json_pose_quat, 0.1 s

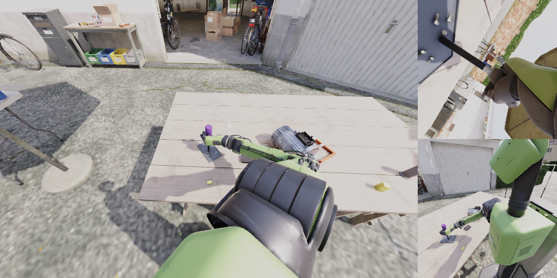R 490 -459 123, 91 -41 -11, 40 91 -9, 0, tips 11 60 118, 20 49 119, 5 44 75, -9 36 66. Base. Head -48 50. Camera 102 -58 723, 43 -48 -77, -74 -67 0
{"arm": {"position": [0.490, -0.459, 0.123], "rotation": [0.646, 0.123, 0.735, -0.168], "gripper": 0.000, "thumb": [0.011, 0.060, 0.118], "index": [0.020, 0.049, 0.119], "middle": [0.005, 0.044, 0.075], "ring": [-0.009, 0.036, 0.066]}, "base": [0.000, 0.000, 0.000], "head": [-0.838, 0.871]}

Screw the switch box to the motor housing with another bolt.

{"arm": {"position": [0.491, -0.452, 0.129], "rotation": [0.645, 0.115, 0.737, -0.165], "thumb": [0.019, 0.080, 0.106], "index": [0.020, 0.036, 0.112], "middle": [0.006, 0.044, 0.072], "ring": [-0.009, 0.038, 0.062]}, "head": [-0.836, 0.872]}
